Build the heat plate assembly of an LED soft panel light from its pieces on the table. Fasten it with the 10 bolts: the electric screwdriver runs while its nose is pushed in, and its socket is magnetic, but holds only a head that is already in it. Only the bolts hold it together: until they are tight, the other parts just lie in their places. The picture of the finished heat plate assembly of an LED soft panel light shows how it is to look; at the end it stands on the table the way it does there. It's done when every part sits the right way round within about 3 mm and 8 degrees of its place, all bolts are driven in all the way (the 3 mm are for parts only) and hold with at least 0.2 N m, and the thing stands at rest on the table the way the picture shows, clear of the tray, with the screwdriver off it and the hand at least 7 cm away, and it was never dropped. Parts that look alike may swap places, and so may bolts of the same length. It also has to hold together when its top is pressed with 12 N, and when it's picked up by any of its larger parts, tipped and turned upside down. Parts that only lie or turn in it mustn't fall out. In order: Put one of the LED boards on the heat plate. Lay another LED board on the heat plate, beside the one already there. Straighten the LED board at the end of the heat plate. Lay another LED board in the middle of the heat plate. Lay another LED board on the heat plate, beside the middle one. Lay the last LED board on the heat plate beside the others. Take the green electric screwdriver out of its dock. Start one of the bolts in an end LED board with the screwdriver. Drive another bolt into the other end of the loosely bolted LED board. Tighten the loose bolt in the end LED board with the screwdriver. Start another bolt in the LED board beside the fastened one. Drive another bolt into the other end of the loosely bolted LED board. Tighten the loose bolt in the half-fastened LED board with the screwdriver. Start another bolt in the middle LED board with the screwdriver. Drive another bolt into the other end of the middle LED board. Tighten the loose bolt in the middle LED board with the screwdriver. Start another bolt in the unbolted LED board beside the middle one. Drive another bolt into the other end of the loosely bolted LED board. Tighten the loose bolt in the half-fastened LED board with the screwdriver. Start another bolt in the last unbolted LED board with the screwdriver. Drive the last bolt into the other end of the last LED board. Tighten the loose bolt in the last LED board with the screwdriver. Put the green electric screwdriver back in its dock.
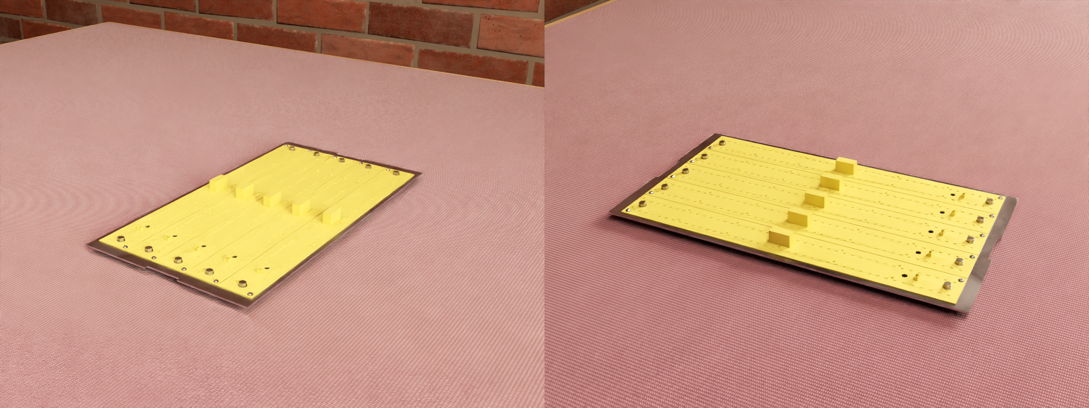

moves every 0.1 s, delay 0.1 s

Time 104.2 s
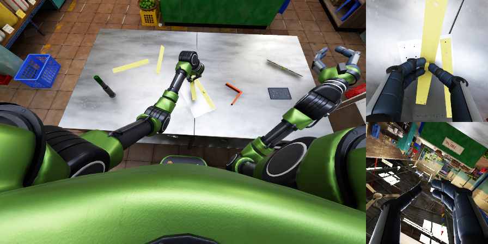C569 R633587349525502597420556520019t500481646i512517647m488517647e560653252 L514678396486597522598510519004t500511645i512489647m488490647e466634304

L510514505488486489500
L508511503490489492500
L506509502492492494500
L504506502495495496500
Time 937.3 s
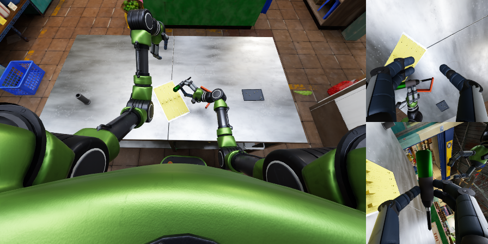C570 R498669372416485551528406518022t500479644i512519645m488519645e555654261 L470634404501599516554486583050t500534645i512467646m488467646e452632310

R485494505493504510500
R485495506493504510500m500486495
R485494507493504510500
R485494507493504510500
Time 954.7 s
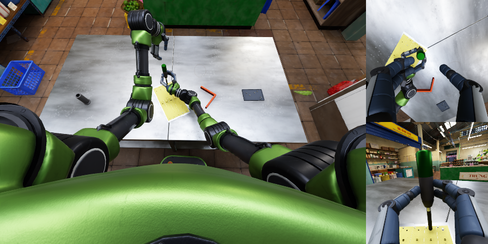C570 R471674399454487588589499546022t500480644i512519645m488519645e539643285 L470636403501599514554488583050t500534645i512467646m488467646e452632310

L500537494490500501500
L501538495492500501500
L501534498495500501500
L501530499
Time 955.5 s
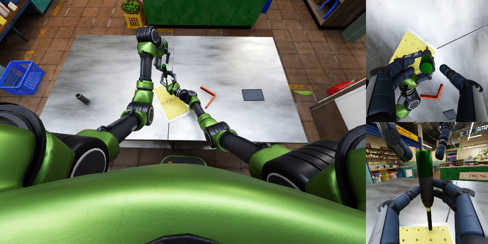C570 R471674399454487588589499546022t500480644i512519645m488519645e539643285 L470657402499600500554500584050t500534645i512467646m488467646e452634307

hold
Ri500486494 Lt500499500i500501500m500501500
Lt500496500i500503500m500503500
Lt500484497i500511499m500512498
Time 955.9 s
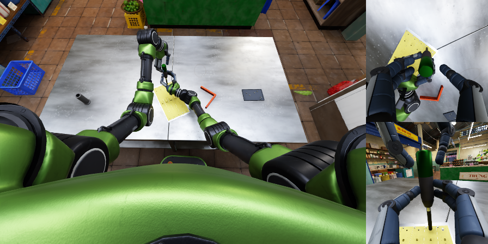C570 R471674399454487588589499546022t500480644i512519645m488519645e539643285 L470659402499600501554500584050t500534645i512467646m488467646e452635306

Ri500486495 Lt500473491i500521495m500522494
Lt500473490i500522494m500523494
Lt500481492i500517495m500517495
L501498499t500478490i500518494m500520493
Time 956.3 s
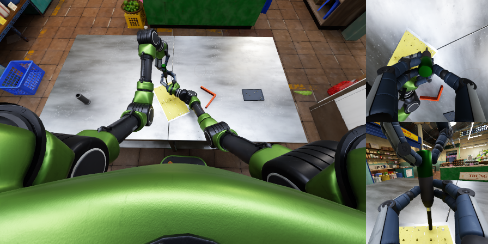C570 R471674399454487588589499546022t500480644i512519645m488519645e539643285 L470659402499600501554500584021t500518641i512481644m488480644e452635306

hold
Lt500475489i500519493m500522492
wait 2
Li500520493
Lm500523491
hold
Li500520492
hold
R501500499 L500501498
R501501499 L500502498
R500503499 L500504498
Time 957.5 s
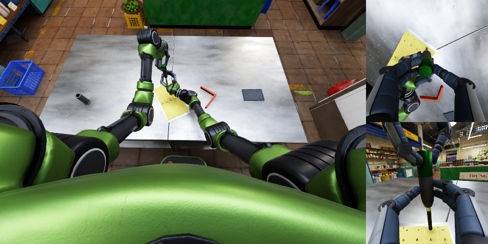C570 R471674399454487588589499546022t500480644i512519645m488519645e539643285 L470659402499600501554500584019t500517642i512482645m488481645e452634307

R500504499 L500505499
hold
hold
L500503499
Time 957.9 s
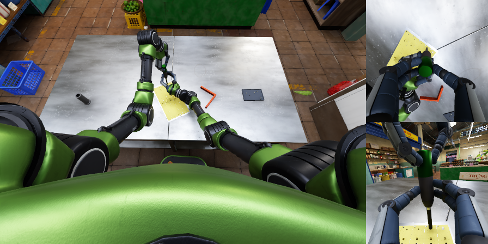C569 R471675399454486588589499546022t500480644i512519645m488519645e539642287 L470660402499600501554500584019t500517642i512482645m488481645e452635307

R500502499
hold
hold
R501502499499500500500
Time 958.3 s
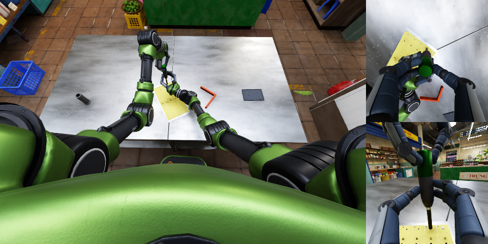C569 R471675400454486588589498546022t500480644i512519645m488519645e539642287 L470660402499600501554500584019t500517642i512482645m488481645e452635307

L500503498
hold
R501502499
R501502500
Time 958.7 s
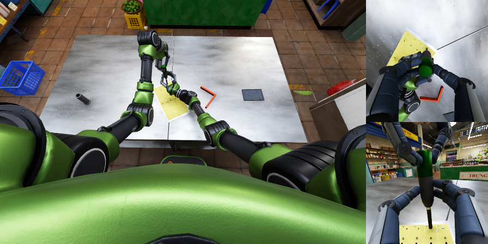C569 R471675399454487588589499546022t500480644i512519645m488519645e539642287 L470660402499600501554500584019t500517642i512482645m488481645e452635307

L500503498
hold
R502502500 L500503498
hold
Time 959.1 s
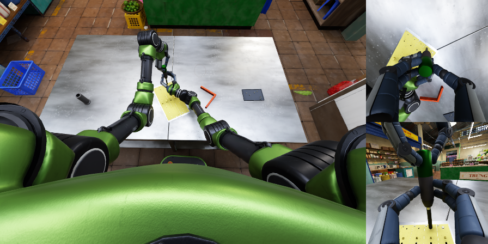C569 R471676400454487588589499546022t500480644i512519645m488519645e539642287 L470660402499600501554500584019t500517642i512482645m488481645e452635307

L499503498
R501502499
hold
L499503499
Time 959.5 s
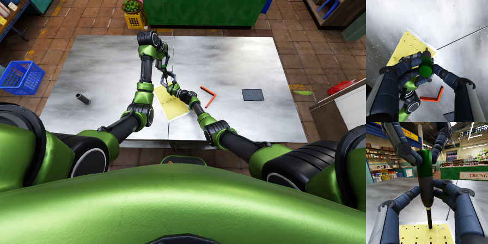C569 R471676400454487588589499546022t500479644i512518645m488519645e539642287 L469660402499600501554499584019t500517642i512482645m488481645e452635306

hold
hold
L500503498
hold
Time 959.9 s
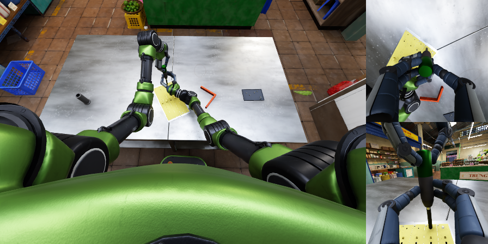C569 R471676400454487588589499546022t500479644i512518645m488519645e539642287 L469660402499600501554500584019t500517642i512482645m488481645e452635306

L500504498
hold
hold
hold
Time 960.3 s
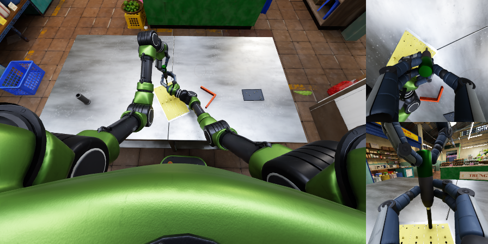C569 R471676399454487588589499546022t500479644i512518645m488519645e539642287 L470660402499600501554499584019t500517642i512482645m488481645e452635306

hold
R501500499 L499502498
R501499498 L499500498
R501498498 L499499498
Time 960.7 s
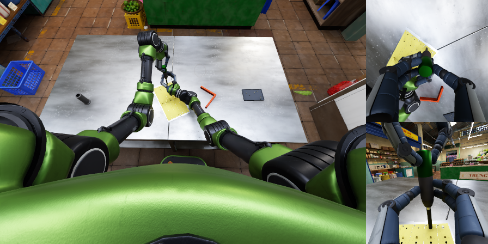C569 R471676399454487588589499546022t500479644i512518645m488519645e539642287 L469661402499600501554500584019t500517642i512482645m488481645e452635306

R501498499 L500499498
R501498499
hold
hold
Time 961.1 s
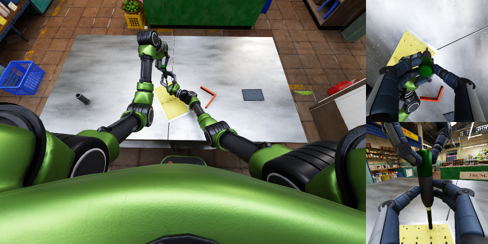C570 R471675399454487588589499546022t500480644i512519645m488519645e539643286 L469660402499600501554500584019t500517642i512482645m488481645e452635306

hold
hold
Li500519493
hold
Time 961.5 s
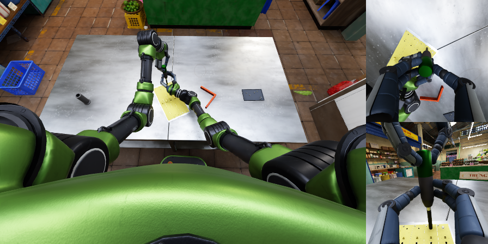C570 R471675399454487588589499546022t500480644i512519645m488519645e539643286 L469660402499600501554500584019t500517642i512482645m488481645e452635306

Rt500510497i500492497m500491497
Rt500502500i500498500m500498500
Rt500499500i500501500m500501500
Rt500498500i500503500m500503500
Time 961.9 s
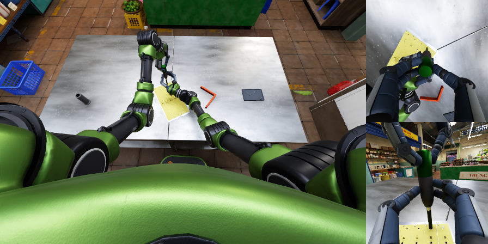C570 R471675399454487588589499546023t500479644i512519645m488519645e539643286 L469660402499600501554500584019t500517642i512482645m488481645e452635306

Rt500497500i500504500m500504500
Rt500494500i500508500m500507500
Rt500492500i500507500m500507500
Rt500495501i500506501 L500501499
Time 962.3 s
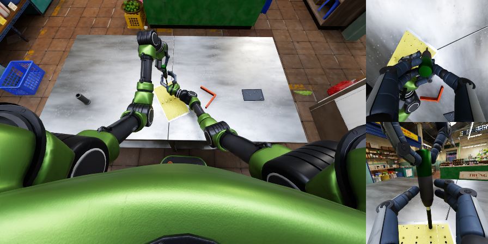C570 R471675399454487588589499546032t500474645i512523646m488524646e539643286 L469660402499600501554500584019t500517642i512482645m488481645e452635306

Rm500503501
hold
Ri500501500 Li500519492
hold
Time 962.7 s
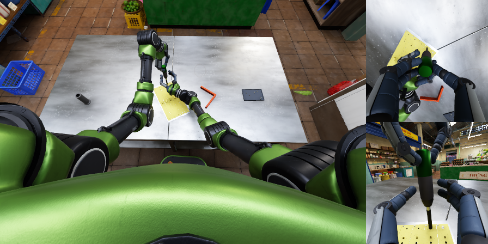C570 R471675399454487588589499546043t500469645i512529647m488529647e539643286 L469660402499600501554500584019t500517642i512482645m488481645e452635306

hold
hold
hold
hold
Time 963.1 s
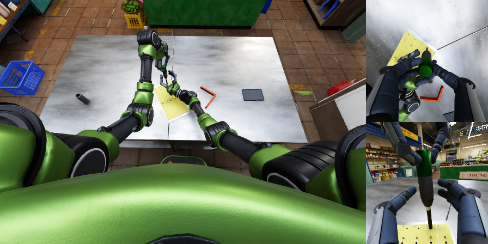C570 R471675399454487588589499546043t500469646i512530647m488530647e539643286 L469660402499600501554500584019t500517642i512482645m488481645e452635306

Lm500523490
hold
hold
hold
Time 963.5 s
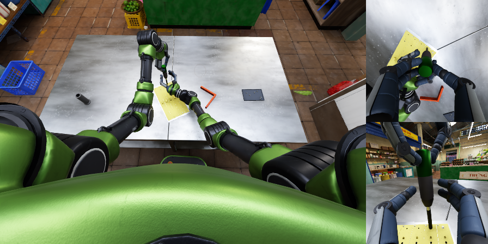C570 R471675399454487588589499546043t500469646i512530647m488530647e539643286 L469660402499600501554500584019t500517642i512482645m488481645e452635306

hold
hold
hold
hold
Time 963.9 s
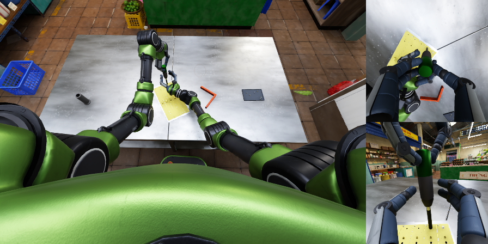C570 R471675399454487588589499546043t500469646i512530647m488530647e539643286 L469660402499600501554500584019t500517642i512482645m488481645e452635306

hold
hold
hold
hold
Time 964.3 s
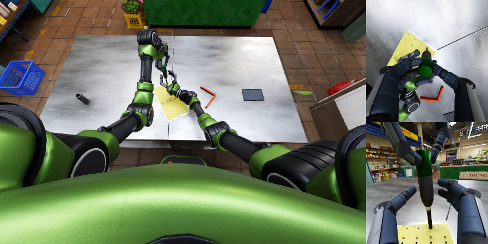C570 R471675399454487588589499546043t500469646i512530647m488530647e539643286 L469660402499600501554500584019t500517642i512482645m488481645e452635306

hold
hold
hold
Lt500476488
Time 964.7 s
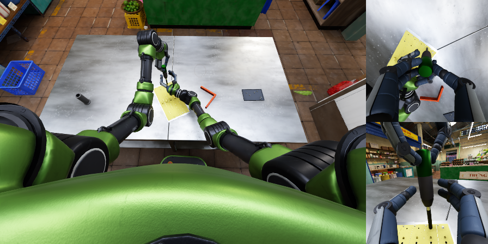C570 R471675399454487588589499546043t500469646i512530647m488530647e539643286 L469660402499600501554500584019t500517642i512482645m488481645e452635306

hold
hold
hold
hold
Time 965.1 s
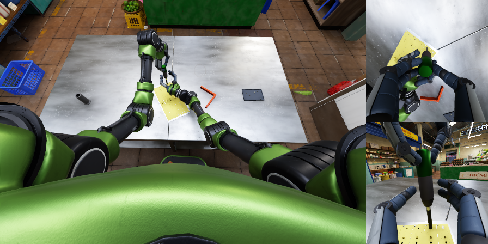C570 R471675399454487588589499546043t500469646i512530647m488530647e539643286 L469660402499600501554500584019t500517642i512482645m488481645e452635306

hold
R499499500497500498500t500503500i500498500m500498500
R497499501492500495500t500507498i500494499m500494499
R497498501490500494500t500513497i500490498m500490498
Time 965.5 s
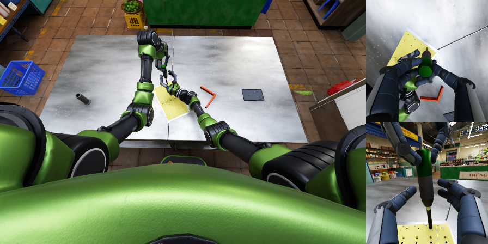C570 R471675399454488588589499546042t500470646i512529647m488529647e539643286 L469660402499600501554500584019t500517642i512482645m488481645e452635306

Rt500499500i500501500m500501500
R500499499496500498500i500504501m500504501
Rt500492502
Rt500497501
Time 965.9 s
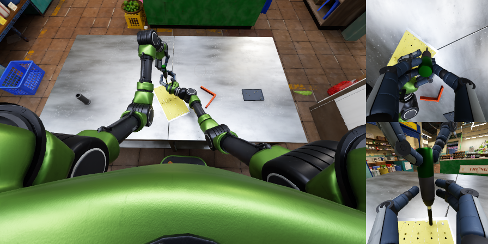C570 R470676400454498589589498546035t500474645i512526646m488526646e540644283 L469660402499600501554500584019t500517642i512482645m488481645e452635306

hold
hold
Rt500505500i500495500m500494500
hold
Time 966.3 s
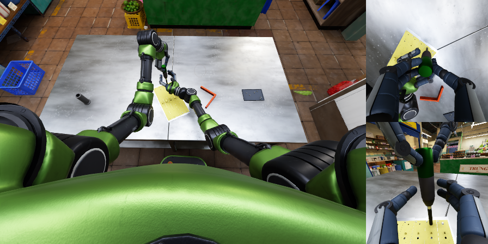C570 R470676400454499589589498546040t500471646i512528647m488528647e540645283 L469660402499600501554500584019t500517642i512482645m488481645e452635306

Rt500505500i500495500m500494500
Rt500505500i500495500m500494500
Rt500505500i500495500m500499500
Rt500505500i500499500
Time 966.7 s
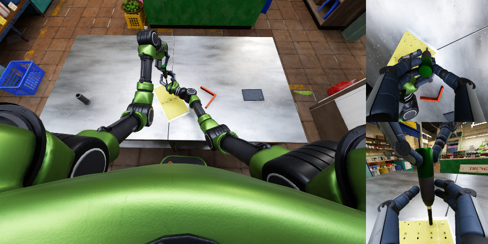C570 R470676400454499589589498546028t500477646i512523647m488522647e540645283 L469660402499600501554500584019t500517642i512482645m488481645e452635306

Rt500505498i500496498m500494498
Rt500512495i500489496m500487496
Rt500520491i500483494m500481493
Rt500521491i500482494m500480493 Lm500524490
